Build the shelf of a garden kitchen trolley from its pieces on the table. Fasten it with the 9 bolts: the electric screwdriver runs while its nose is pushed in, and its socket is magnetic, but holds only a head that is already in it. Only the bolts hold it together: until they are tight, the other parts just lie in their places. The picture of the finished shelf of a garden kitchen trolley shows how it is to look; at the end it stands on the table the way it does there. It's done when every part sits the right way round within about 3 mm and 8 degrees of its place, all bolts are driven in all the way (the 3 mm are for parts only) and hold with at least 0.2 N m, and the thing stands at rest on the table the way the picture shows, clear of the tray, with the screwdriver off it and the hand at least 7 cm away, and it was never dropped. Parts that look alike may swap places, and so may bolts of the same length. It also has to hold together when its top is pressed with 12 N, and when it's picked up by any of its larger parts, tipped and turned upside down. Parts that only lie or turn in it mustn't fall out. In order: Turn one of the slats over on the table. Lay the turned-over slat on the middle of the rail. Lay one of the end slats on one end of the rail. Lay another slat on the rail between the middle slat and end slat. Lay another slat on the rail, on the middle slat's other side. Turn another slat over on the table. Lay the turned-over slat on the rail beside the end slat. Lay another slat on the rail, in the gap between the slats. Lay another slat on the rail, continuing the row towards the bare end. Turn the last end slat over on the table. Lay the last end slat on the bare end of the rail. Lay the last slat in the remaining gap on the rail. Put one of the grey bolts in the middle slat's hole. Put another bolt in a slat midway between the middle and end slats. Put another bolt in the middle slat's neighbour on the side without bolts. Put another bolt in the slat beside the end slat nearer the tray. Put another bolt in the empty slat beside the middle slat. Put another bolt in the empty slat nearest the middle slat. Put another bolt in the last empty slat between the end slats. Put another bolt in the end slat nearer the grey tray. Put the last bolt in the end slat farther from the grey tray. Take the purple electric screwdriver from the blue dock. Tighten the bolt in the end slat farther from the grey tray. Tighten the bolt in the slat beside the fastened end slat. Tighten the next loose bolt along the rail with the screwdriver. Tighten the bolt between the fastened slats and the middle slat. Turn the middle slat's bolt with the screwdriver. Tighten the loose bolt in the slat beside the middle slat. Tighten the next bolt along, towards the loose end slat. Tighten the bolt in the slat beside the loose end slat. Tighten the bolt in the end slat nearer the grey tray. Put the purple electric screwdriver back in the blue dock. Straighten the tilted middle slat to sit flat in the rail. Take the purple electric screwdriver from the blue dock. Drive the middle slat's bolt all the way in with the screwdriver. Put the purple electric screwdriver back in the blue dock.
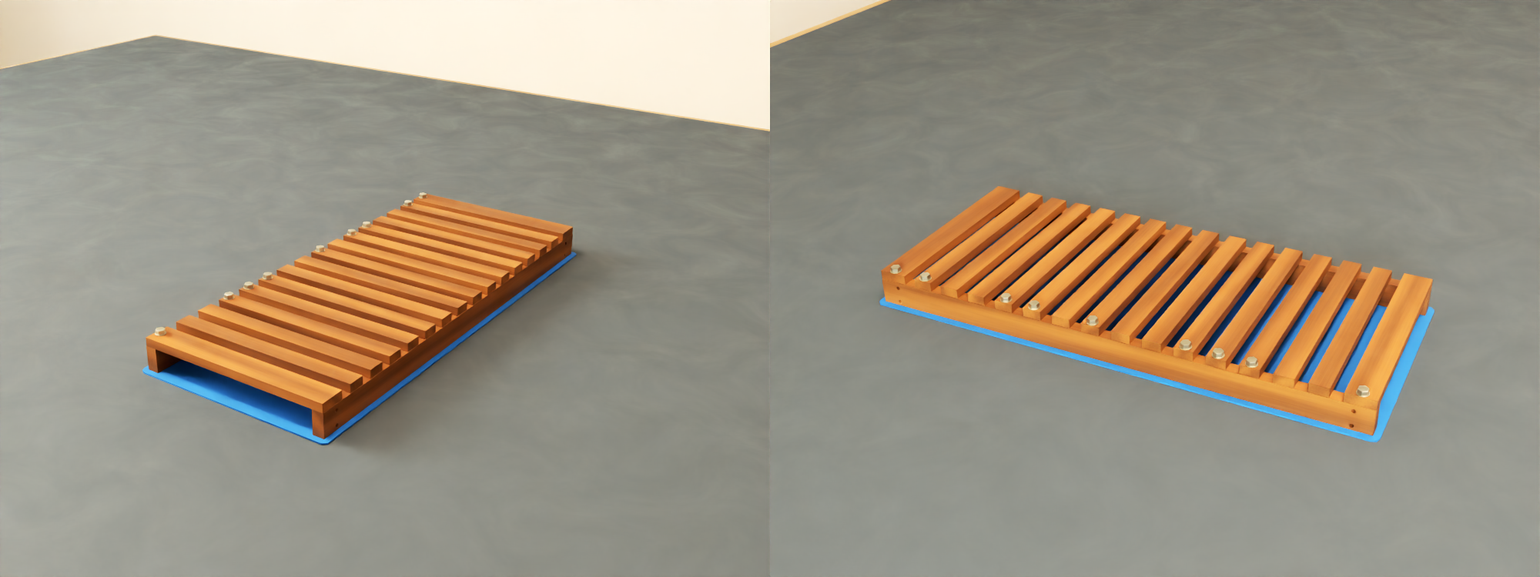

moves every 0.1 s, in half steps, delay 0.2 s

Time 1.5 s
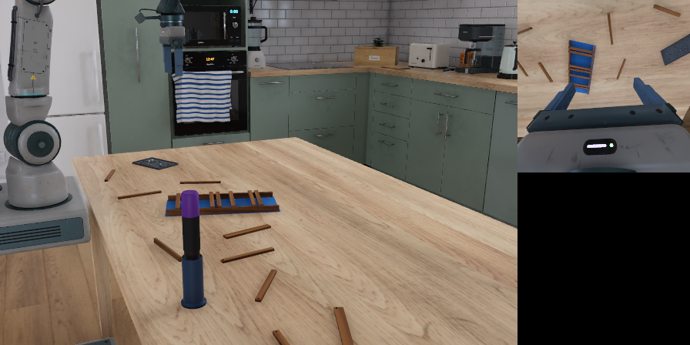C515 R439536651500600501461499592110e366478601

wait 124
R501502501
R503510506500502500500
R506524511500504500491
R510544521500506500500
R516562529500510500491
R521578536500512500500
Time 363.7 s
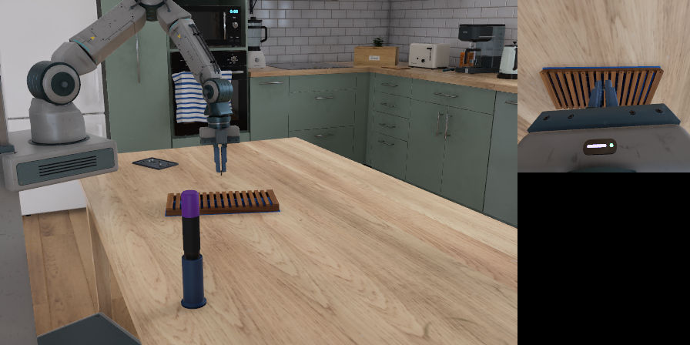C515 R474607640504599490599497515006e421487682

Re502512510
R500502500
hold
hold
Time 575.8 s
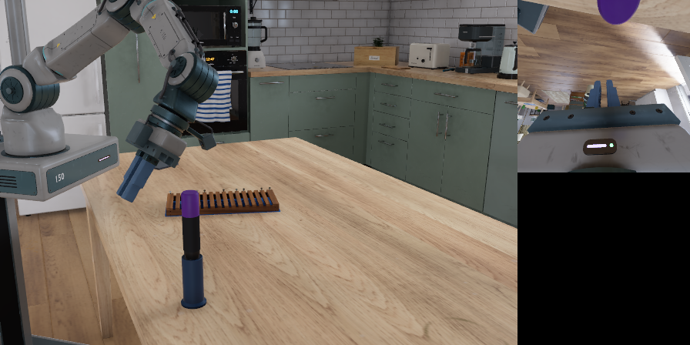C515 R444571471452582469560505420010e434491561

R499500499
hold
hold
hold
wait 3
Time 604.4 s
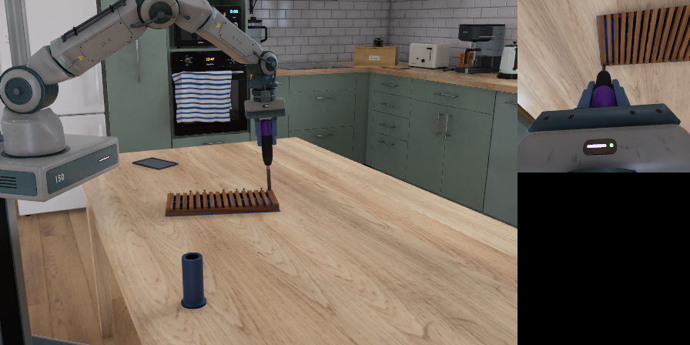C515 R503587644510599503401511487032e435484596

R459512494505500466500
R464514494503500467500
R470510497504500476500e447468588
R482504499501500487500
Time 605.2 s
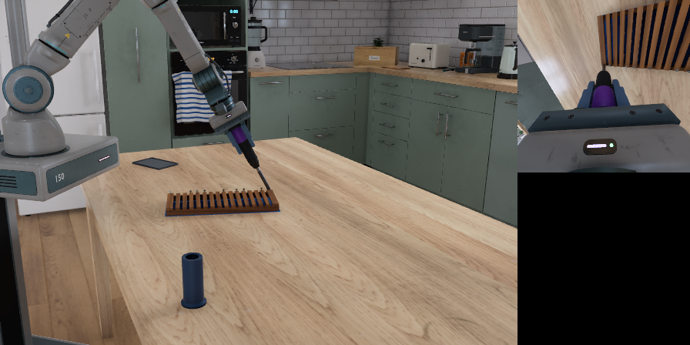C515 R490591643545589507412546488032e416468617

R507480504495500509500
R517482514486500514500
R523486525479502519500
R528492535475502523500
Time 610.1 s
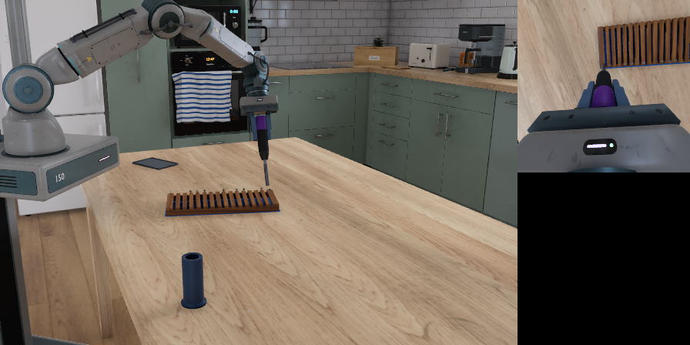C515 R499586657513592464401508486031e434491625

R469500498504498490500
R489504497
R500506497
R501506499
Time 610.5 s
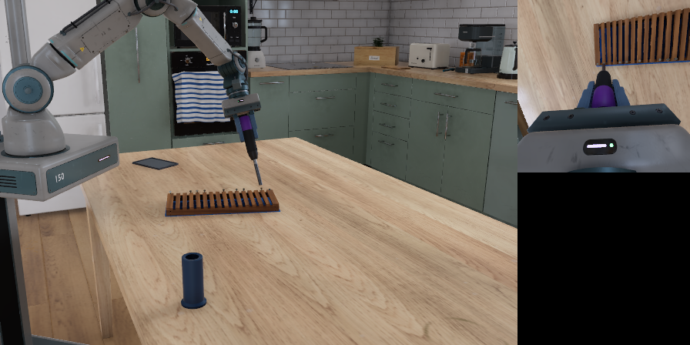C515 R492587657524592468403519484031e429483624

R503502497
R503500494
R503498494
R503498494
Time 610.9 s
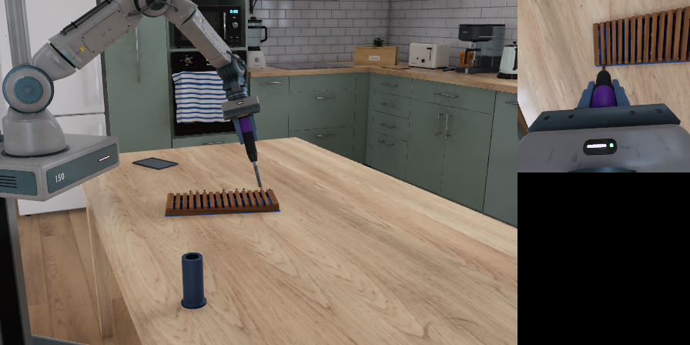C515 R492588656523592468403519484031e429484624

R501498496
R501498496
R510494487509500505500
R521486475522500515500
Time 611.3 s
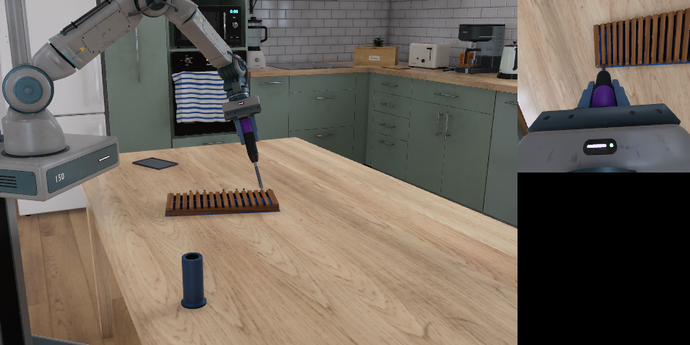C515 R493588655523592468403519484031e429483623

R527486465529500522500
R527488463530500523500
R526492464530500523500
R527496465529500522500
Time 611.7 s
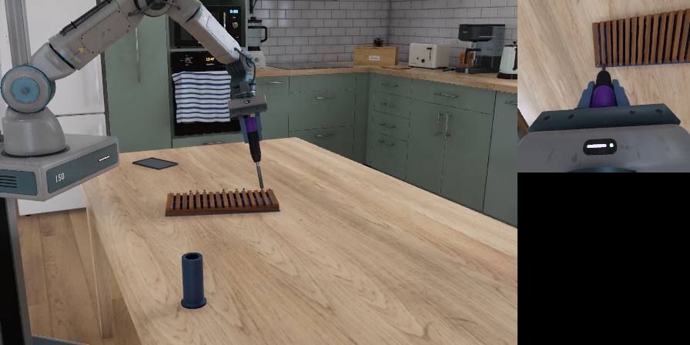C515 R497586650512598483401510486031e434484609

R521498475522500515500
R510500490
hold
hold
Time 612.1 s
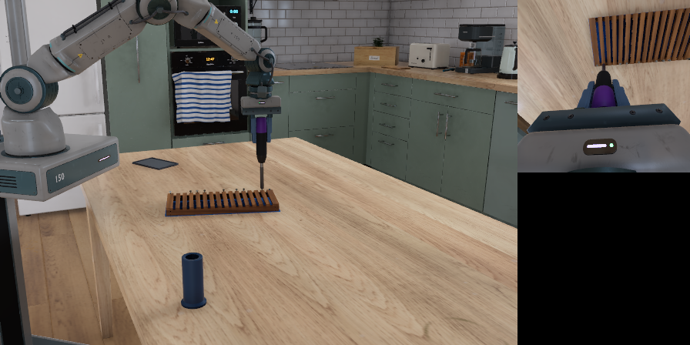C515 R502585644499600501401499487031e438488598

R501498499
hold
R501498499500500500500
R500498500
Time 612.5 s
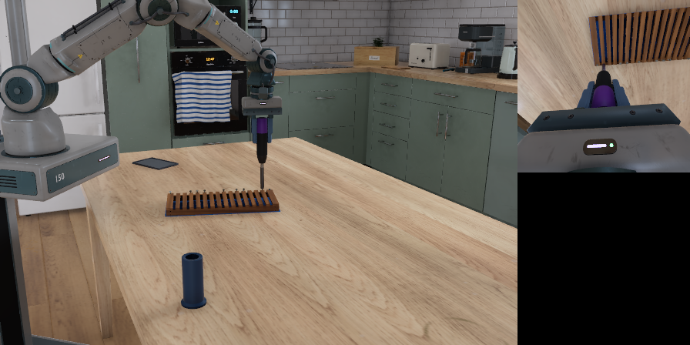C515 R501585644499600501401499487031e438488598

hold
R500500500
R500502500
R501504499
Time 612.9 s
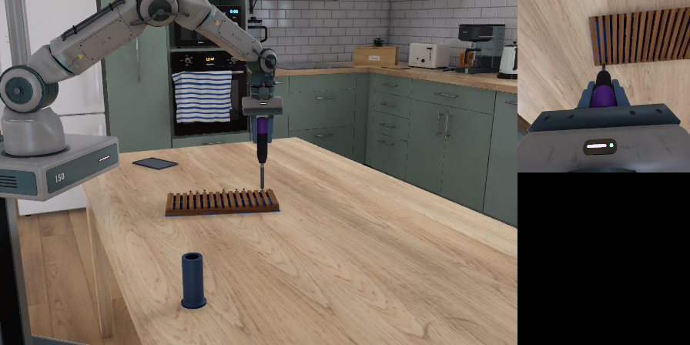C515 R502585644499600501401499487031e438488598

R501508499
R501510499
R500510500
R500510500
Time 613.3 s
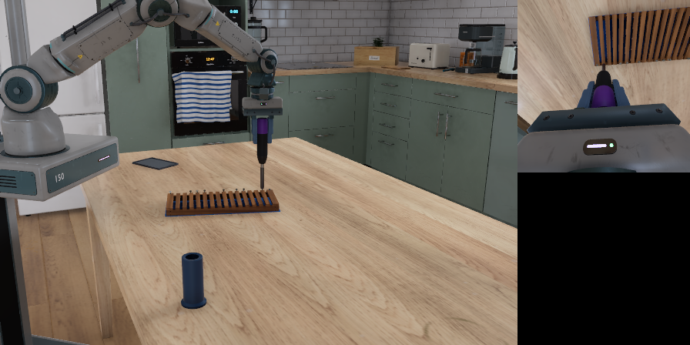C515 R502586644499600501401499487031e439489598

R501510499
R503508497
hold
R500508497e504504493
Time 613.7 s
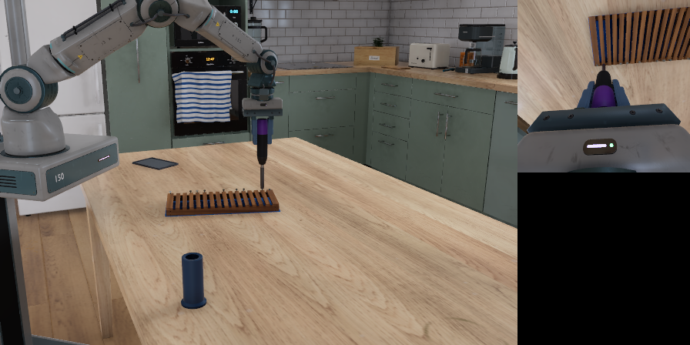C515 R502586644498600501401498487031e439489598

R499508499
hold
R501508499
hold
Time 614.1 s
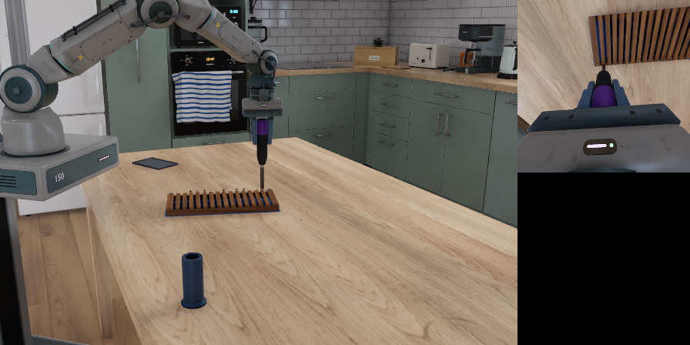C515 R501586644499600501401499487031e439489597

hold
R500508500
hold
hold
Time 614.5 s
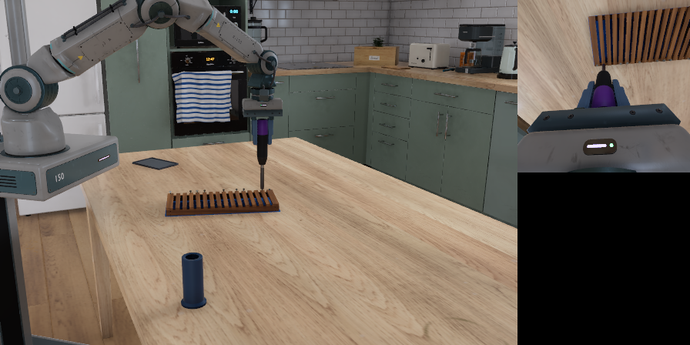C515 R502587644499600501401499487031e439490597

hold
hold
R501508499
hold
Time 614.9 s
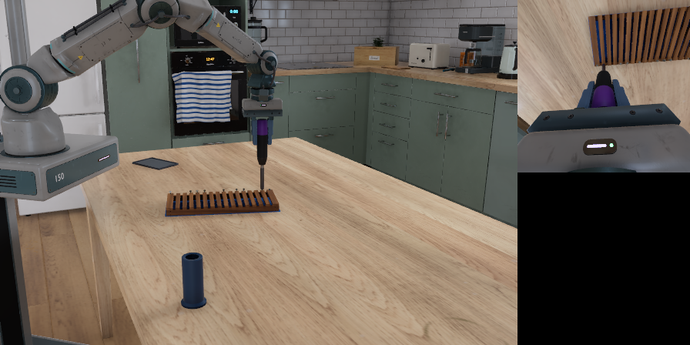C515 R502587644499600501401499487031e439490597

hold
R500508500
R500510500
hold
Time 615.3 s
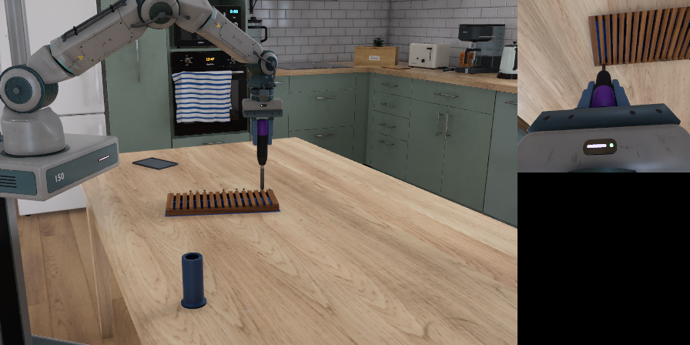C515 R502587644499600501401499487031e439490597

hold
R500508497
hold
hold
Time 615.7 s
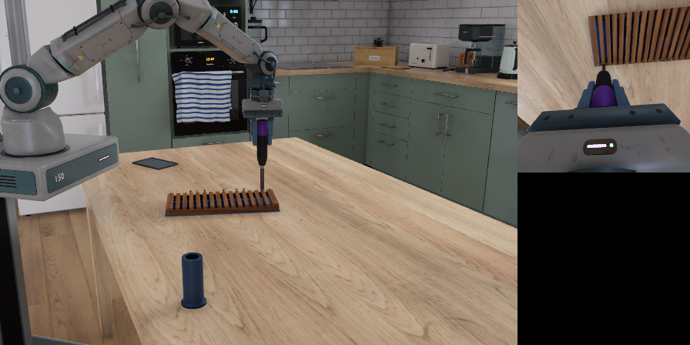C515 R502587644499600501401499487031e439490597

R501508499
R501510499
hold
hold
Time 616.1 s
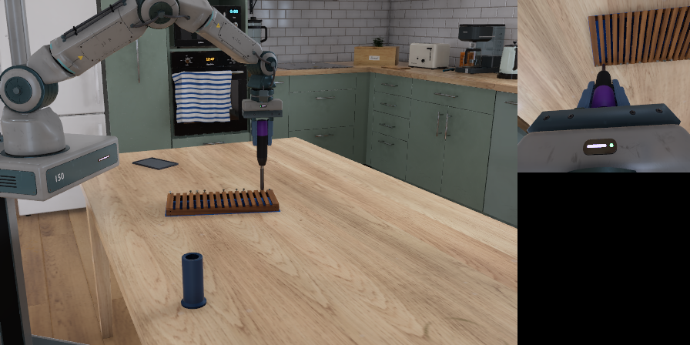C515 R502587644499600501401499487031e439490597

hold
hold
hold
hold
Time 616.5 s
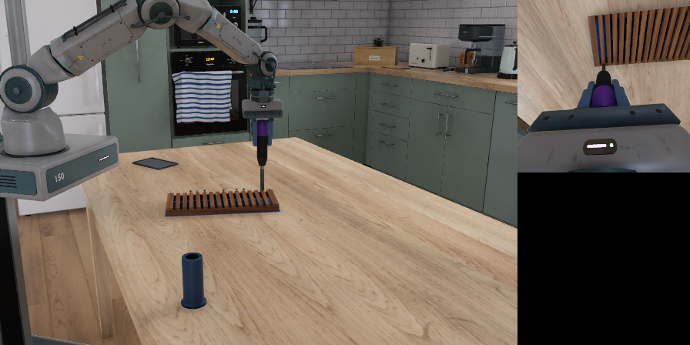C515 R502587644499600501401499487031e439490597

R501510499
hold
hold
hold
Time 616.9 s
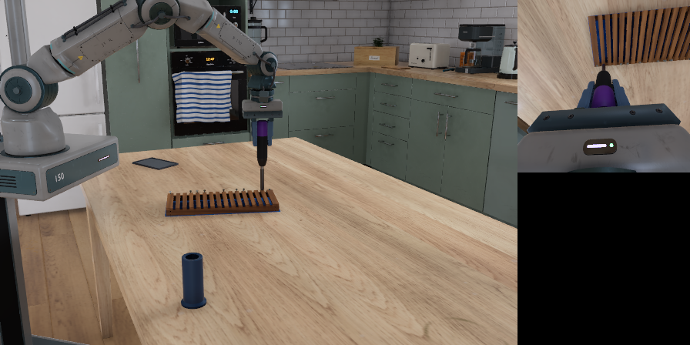C515 R502588644499600501401499487031e440490597

hold
hold
hold
hold
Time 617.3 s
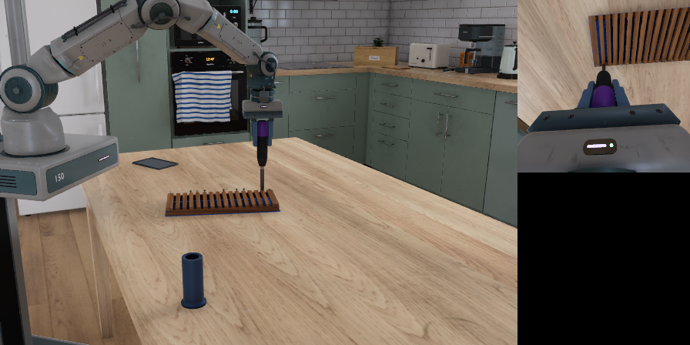C515 R502588644499600501401499487031e440490597

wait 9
R501504499
R500498500
R496496499500500494500
R487498499501500487500
R474500498504500476500
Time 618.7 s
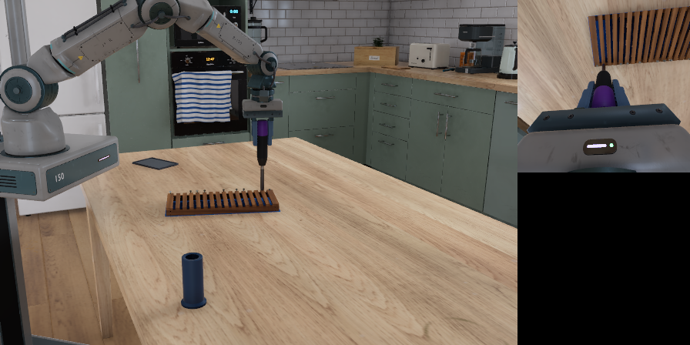C515 R501587644499600501401499487031e439489597

R463502495503500467500
R459506494505500463500
R460510493505500463500
R464512494505500466500
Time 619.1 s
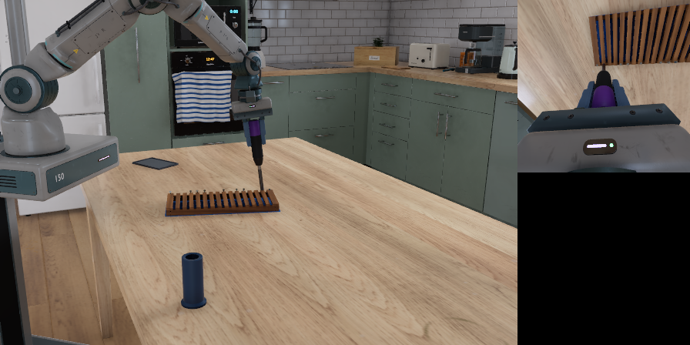C515 R495587643518598503402518487031e429476598

R473512494502500472500
R479510496502500477500
R484508496501500484500e453488587
R490502499500500492500
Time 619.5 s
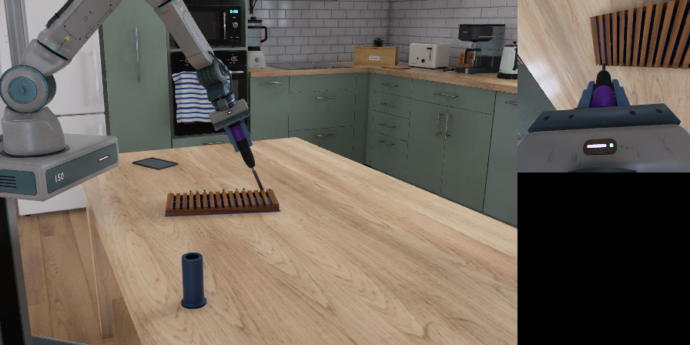C515 R487590642540591506409541488031e416467614

R494498497
R494492497
R496488499
R499482501499500504500
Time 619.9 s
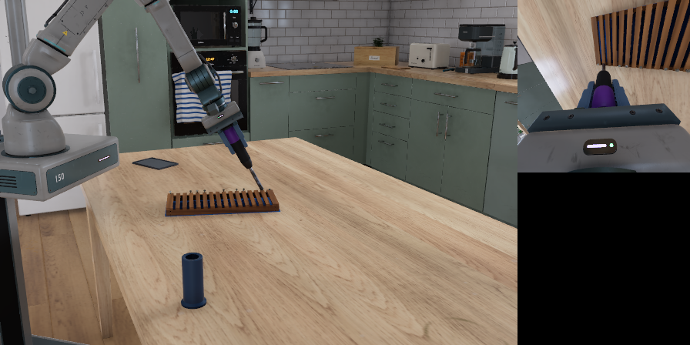C515 R485591642545589507412546488031e412466621

R503480508492502512500
R506480514483502517500e541514434
R508488527478500520500
R511494532472502523500
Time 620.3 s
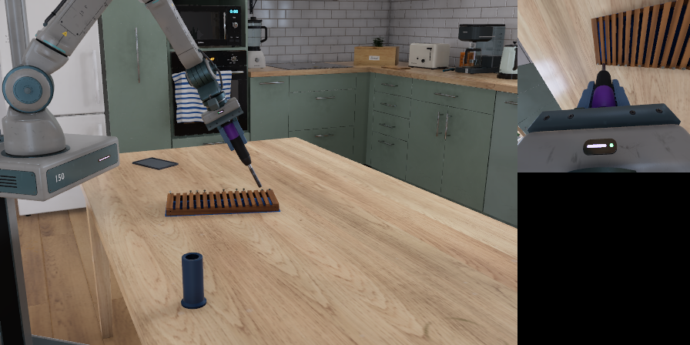C515 R485587643540592502409540487031e417466609

R514498532471504525500
R514500532471506525500
R511498532471506522500
R511498532471508522500
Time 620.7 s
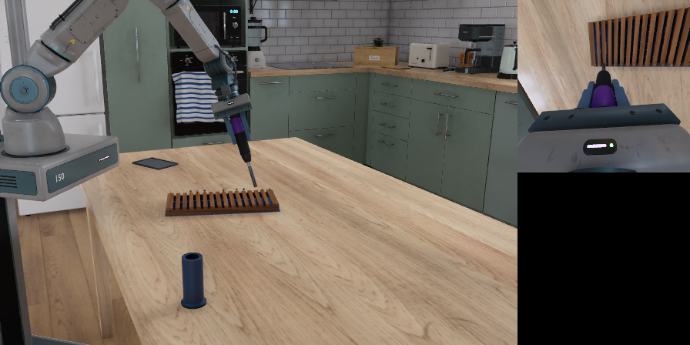C515 R488586649523596483403520483031e427476613

R511498527474508519500
R509500520481506515500
R504498510489504506500
hold
